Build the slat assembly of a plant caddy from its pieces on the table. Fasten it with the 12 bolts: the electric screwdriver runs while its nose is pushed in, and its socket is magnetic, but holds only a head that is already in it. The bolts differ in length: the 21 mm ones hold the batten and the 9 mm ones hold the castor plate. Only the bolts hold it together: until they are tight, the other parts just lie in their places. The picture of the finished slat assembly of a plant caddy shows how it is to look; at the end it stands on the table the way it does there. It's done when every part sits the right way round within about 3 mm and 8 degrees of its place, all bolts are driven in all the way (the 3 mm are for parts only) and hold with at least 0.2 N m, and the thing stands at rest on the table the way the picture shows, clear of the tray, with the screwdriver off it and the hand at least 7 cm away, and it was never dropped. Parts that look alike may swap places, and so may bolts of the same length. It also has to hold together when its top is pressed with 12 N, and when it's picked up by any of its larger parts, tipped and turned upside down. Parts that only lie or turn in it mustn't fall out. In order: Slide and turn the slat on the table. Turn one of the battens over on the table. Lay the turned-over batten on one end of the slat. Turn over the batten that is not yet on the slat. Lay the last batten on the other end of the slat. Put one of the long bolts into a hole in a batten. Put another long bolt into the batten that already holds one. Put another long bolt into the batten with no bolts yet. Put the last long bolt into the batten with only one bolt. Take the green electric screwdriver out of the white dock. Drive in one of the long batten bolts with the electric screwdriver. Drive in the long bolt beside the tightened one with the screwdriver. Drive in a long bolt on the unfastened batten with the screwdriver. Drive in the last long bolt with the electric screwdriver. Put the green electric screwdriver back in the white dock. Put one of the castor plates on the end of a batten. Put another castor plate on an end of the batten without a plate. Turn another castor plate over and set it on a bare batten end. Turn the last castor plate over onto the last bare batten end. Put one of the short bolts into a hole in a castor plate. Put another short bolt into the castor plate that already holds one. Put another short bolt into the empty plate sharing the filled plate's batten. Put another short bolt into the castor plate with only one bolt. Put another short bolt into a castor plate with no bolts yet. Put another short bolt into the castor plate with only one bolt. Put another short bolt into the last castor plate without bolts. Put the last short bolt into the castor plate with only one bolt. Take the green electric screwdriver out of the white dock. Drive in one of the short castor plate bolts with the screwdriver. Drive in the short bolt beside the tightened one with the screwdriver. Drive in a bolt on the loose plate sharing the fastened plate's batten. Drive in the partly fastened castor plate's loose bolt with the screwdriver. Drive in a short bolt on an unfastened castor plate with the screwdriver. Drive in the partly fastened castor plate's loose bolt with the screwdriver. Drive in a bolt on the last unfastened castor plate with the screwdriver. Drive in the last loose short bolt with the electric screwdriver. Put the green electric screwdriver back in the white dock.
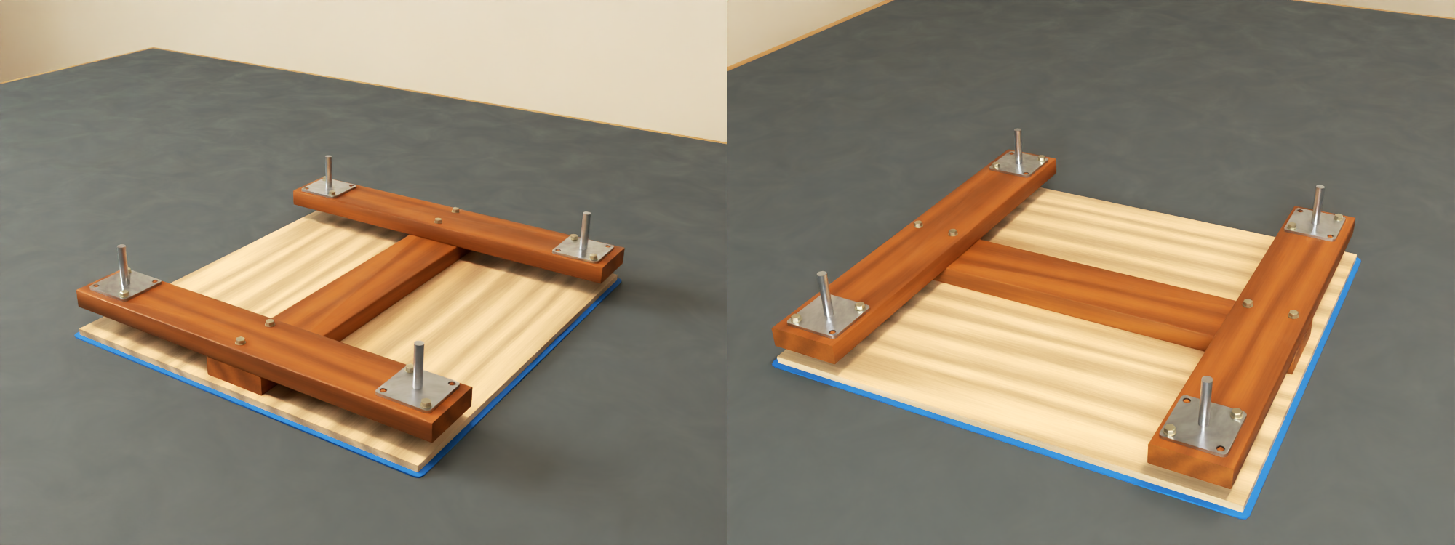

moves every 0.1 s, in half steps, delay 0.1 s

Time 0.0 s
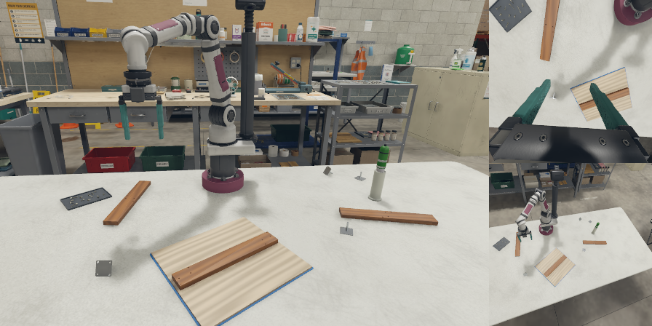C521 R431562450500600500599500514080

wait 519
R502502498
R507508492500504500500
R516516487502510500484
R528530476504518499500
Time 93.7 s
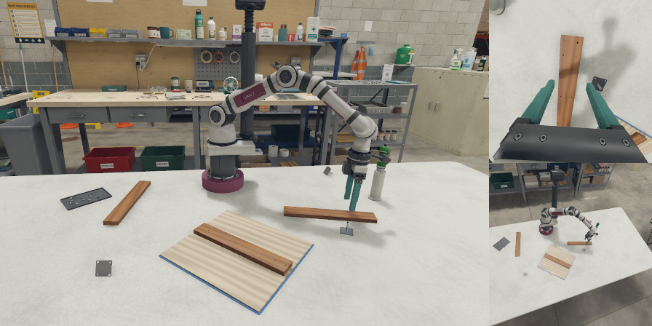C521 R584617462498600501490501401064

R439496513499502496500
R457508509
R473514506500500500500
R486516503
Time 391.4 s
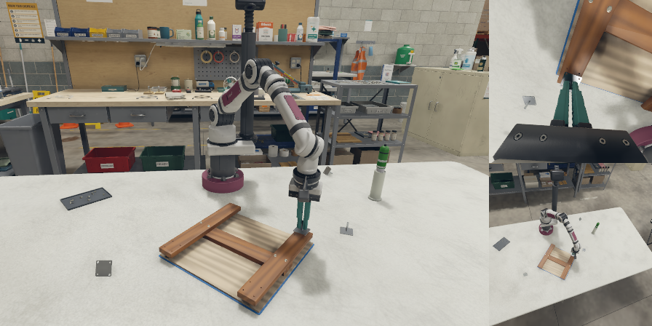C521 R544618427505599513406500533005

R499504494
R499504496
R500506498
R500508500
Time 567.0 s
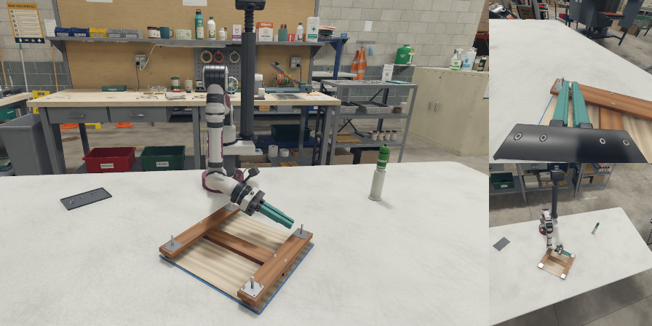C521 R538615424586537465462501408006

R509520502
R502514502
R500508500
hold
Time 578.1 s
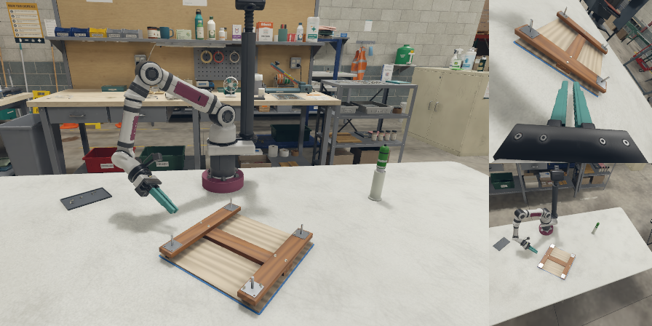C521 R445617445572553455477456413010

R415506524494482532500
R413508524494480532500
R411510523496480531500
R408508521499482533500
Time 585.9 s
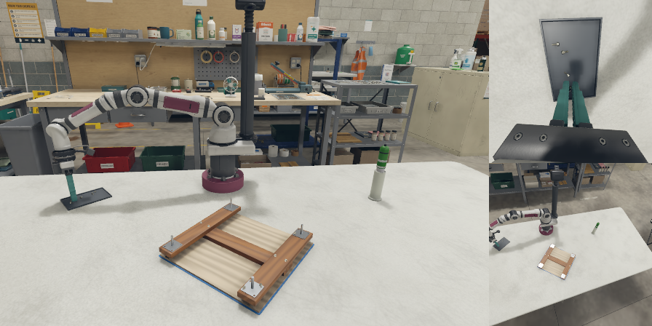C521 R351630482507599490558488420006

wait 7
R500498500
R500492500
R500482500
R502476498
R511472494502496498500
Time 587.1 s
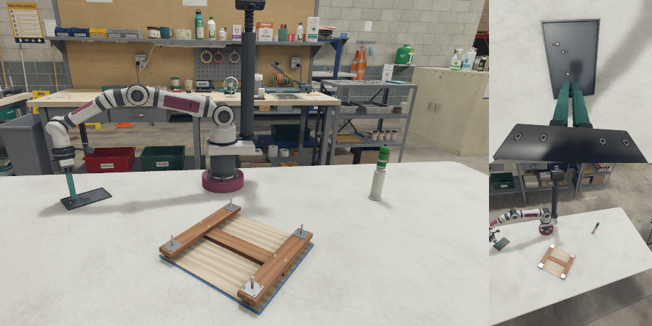C521 R351627482507599490558488420006

R523468485503492495500
R540470475507486492500
R556476466510480490500
R571484459514472489500
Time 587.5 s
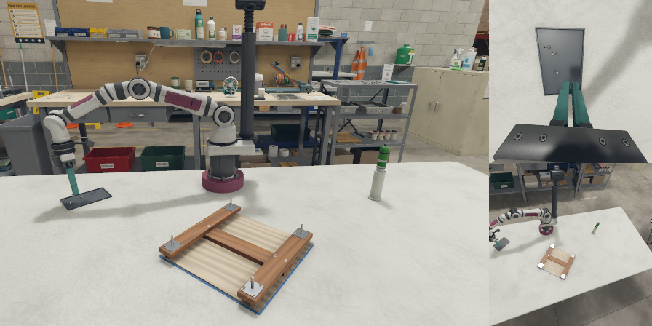C521 R359620476511599496566489425006

R582490454516468487500
R587492455516468487500
R588494461516468488500
R587494466516468488500
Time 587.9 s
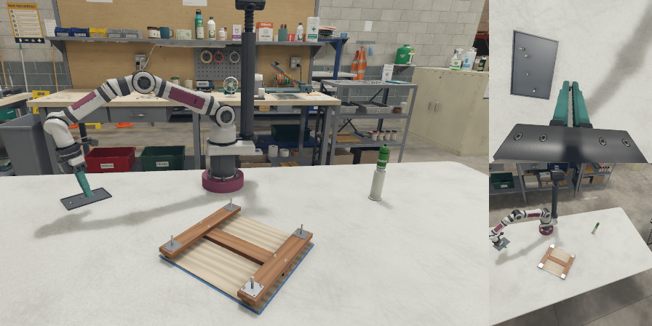C521 R375619468518598509579491439006

R584492470516468488500
R578490473516466490500
R575492478516466490500
R573492479517466492500
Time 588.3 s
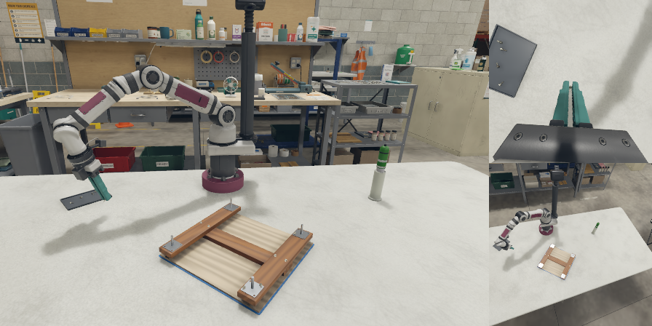C521 R393617462519595526591492460006

R572494481517466492500
R568494484517468494500
R566494484515468495500
R565494487515466495500
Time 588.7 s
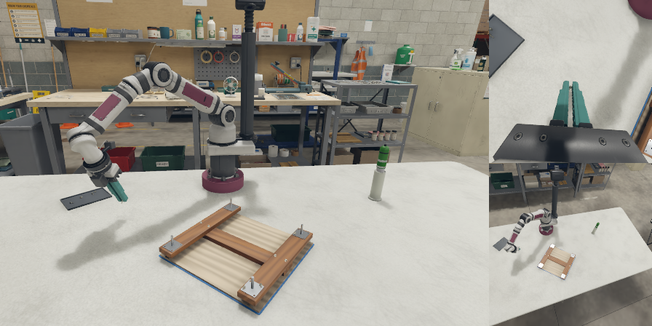C521 R408615458514590542598492483006

R561494487516466497500
R557492488516466497500
R557492488516466499500
R555492489516468499500
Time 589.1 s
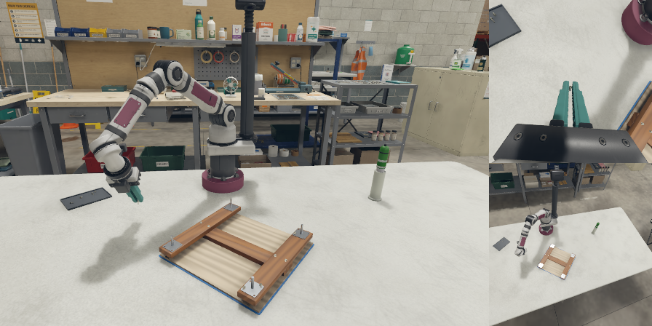C521 R422614455501583556599491511006

R555494489514468499500
R553494489515466501500
R549494492515466501500
R547494492515466501500
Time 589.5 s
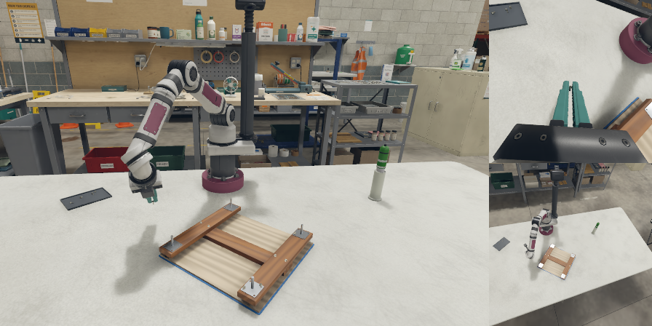C521 R433612453487577562594490533006

R547494490513466503500
R544494487513466503500
R544494487513468503500
R544494485511468504500
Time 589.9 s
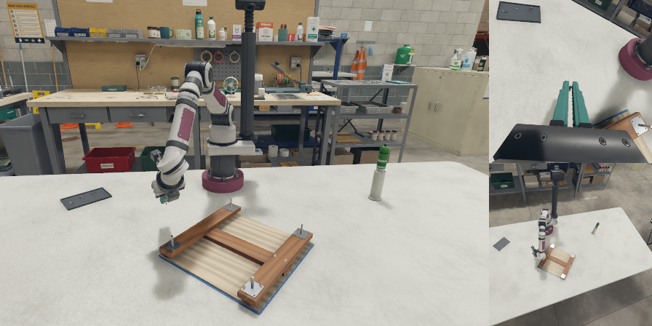C521 R444611450466569564581487557006

R543494483511466506500
R545494482511466506500
R547496482509466506500
R547496480510466508500
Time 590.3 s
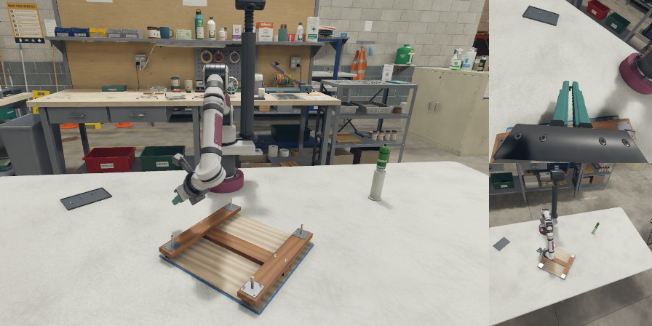C521 R453610447449563559567486573006

R546496476510466508500
R548496476508466509500
R550498475506464509500
R552498475506464509500
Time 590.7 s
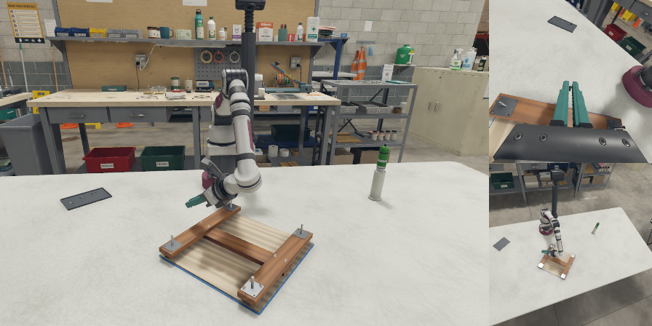C521 R463609442430555546546484587006

R554496472504466509500
R559496471504466509500
R563496470502464510500
R568498472500464510500
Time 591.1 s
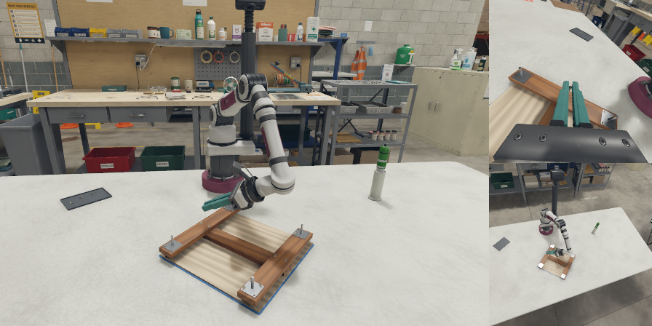C521 R476608435416548527522484596006

R572498471500466510500
R574498472498466511500
R578498473496464509500
R585498474496464509500
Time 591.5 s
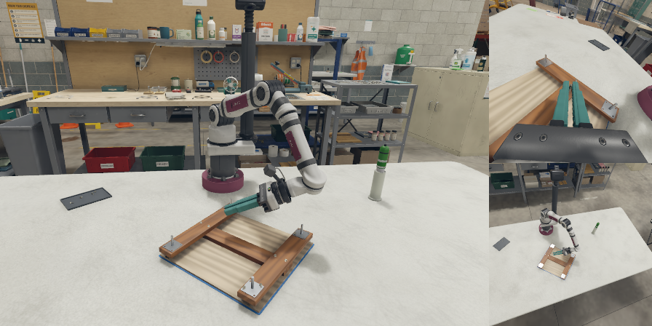C521 R492607429408540504497485599006

R591498477494464509500
R596498482493464508500
R599498485491464506500
R602500489489464506500
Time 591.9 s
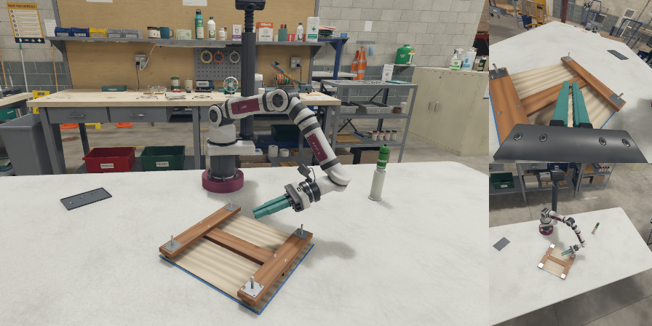C521 R515606425409533474469490594006

R603502493489466506500
R604504499489468504500
R601506503488468502500
R585512507490474502500
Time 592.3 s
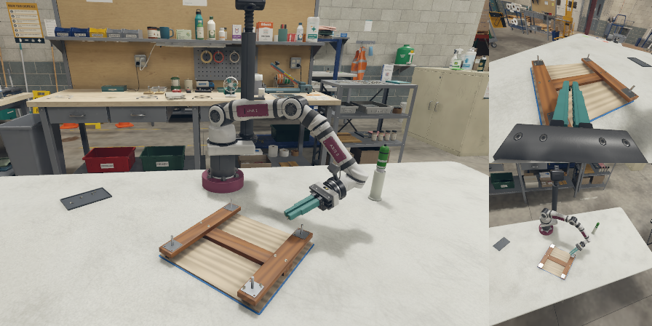C521 R535607424416527453450495586006

R565520509492480500500
R542530507494486499500
R523536503
R508532500500496500500
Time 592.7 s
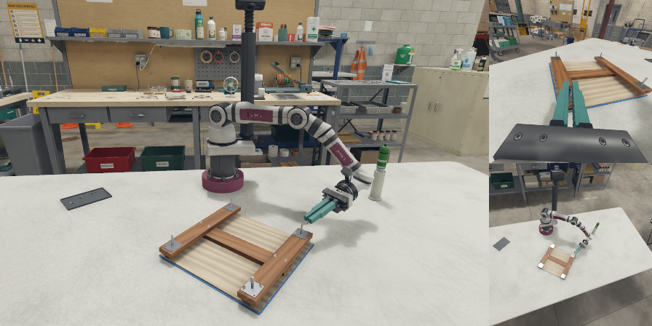C521 R547612426423523441439499579006

R502526500
R500518498
R500512498
hold
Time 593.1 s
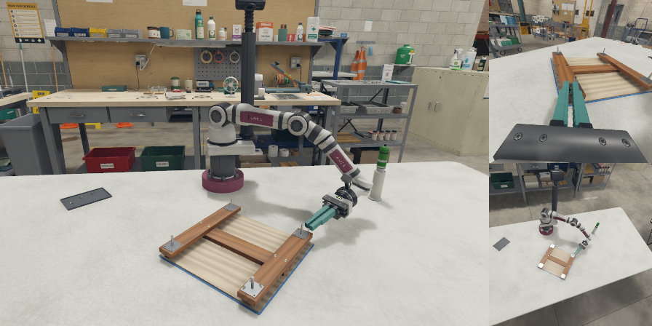C521 R548617426423523440438499578006

hold
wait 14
R500502500
R498506500
R496508503
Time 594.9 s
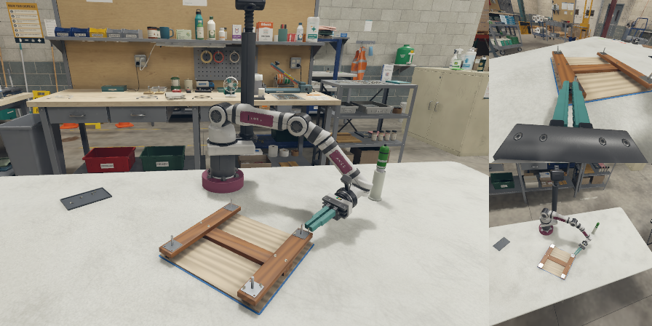C521 R548618426423523440438499579006

R498508502
R500506500
R502506500
hold
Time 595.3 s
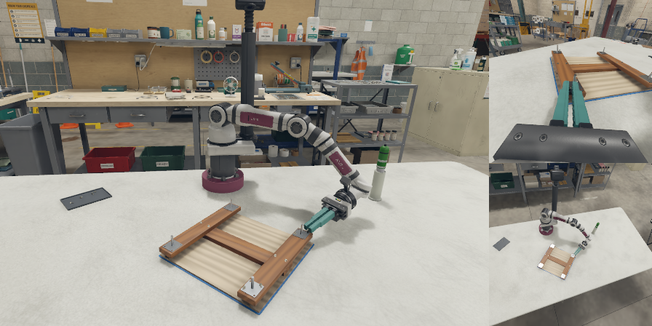C521 R547619426423522440438499579006

hold
hold
hold
R500504500
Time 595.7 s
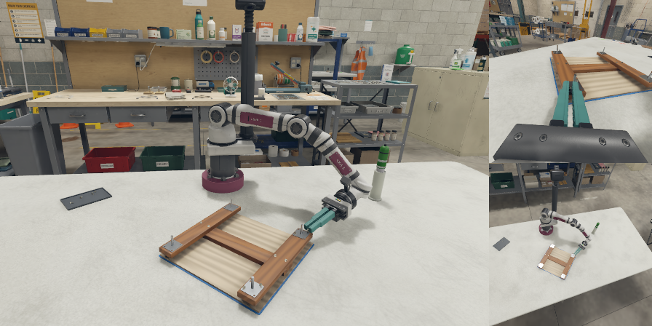C521 R547619426423522440438499579006

R500502500
R500498500
R500496500
R502496500
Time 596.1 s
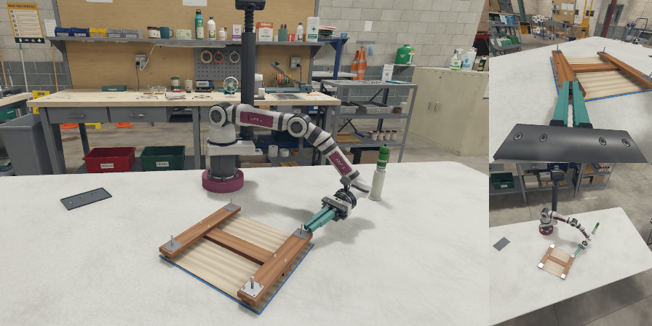C521 R547618426423523440438498578006

hold
hold
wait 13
R498502500
R498506498
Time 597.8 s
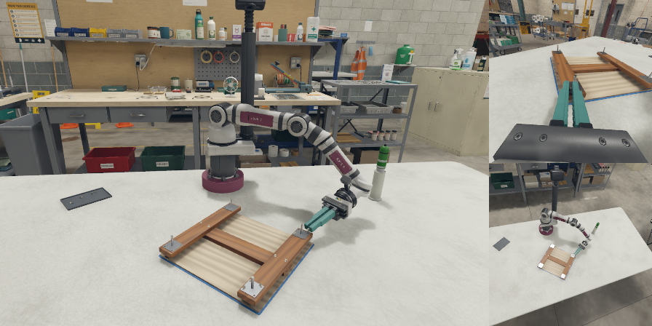C521 R548618426423523440438499579006

R500508498
R502506500
R502504500
R500502500
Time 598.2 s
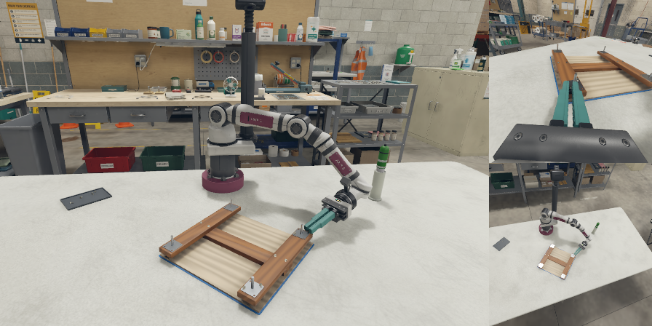C521 R548619426423523440438499579006

hold
hold
hold
R500500500500500500514
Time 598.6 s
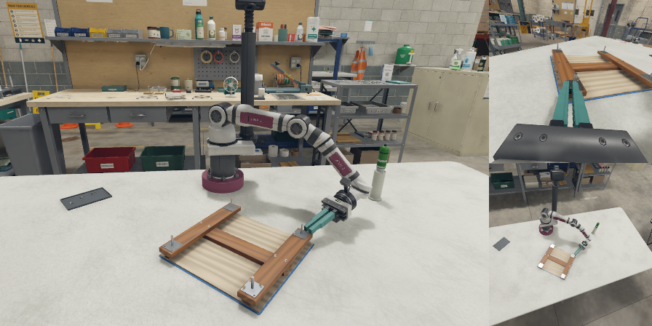C521 R547619426423523440438499579006

R500500500500500500505
hold
hold
hold
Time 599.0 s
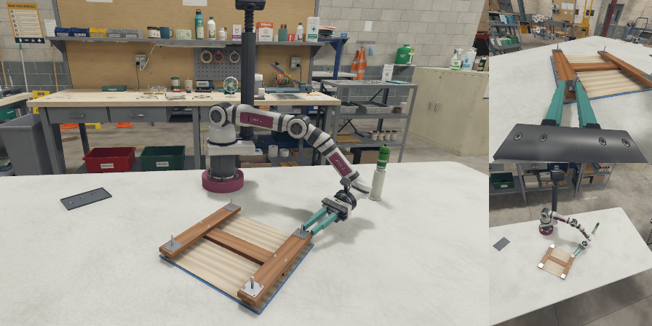C521 R547619426423523440438499579013

hold
hold
hold
hold
